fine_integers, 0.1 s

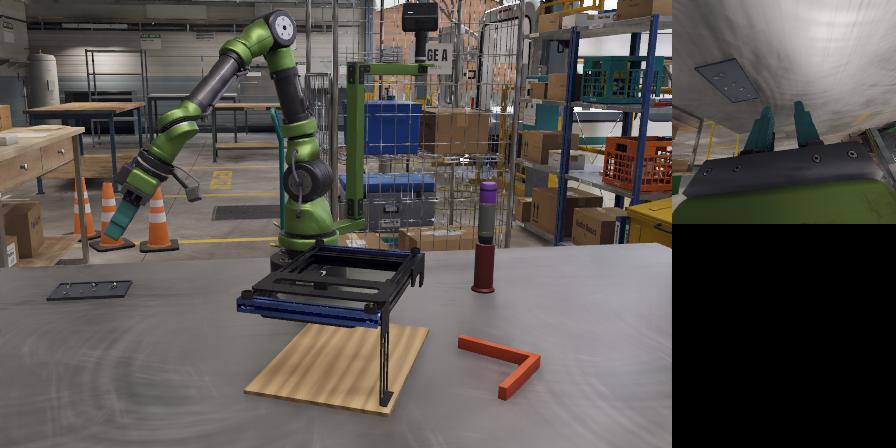R -137 -384 161, -38 -39 -84, 69 -72 1, 30. Camera 859 -1052 431, -58 78 -22, 80 60 0
-13740,-38365,16122,26097,10464,-7677,2998

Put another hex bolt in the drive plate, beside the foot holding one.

-16162,-37944,14473,27094,8847,-6360,2998
